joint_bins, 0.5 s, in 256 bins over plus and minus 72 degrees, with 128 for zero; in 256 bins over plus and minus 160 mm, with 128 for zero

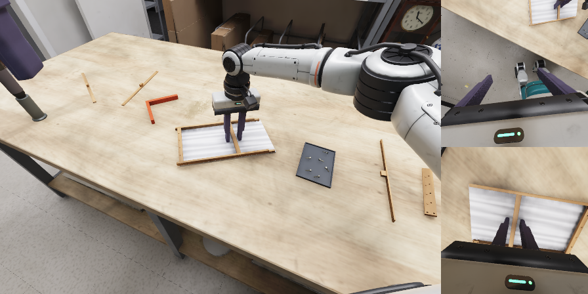R joints 91 14 -107 53 101 -78 36, 600 -132 19, 0 -1 -100, -2 100 -1, 30. L joints 141 40 -91 96 136 -115 67, 324 185 416, 0 0 -100, 1 -100 0, 128. Torso joints 275. Base. Camera 148 -13 483, 66 -11 -74, -16 -99 0

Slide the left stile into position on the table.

128 128 128 128 128 128 128 0 128 128 128 128 128 128 128 255 128 128 128 128
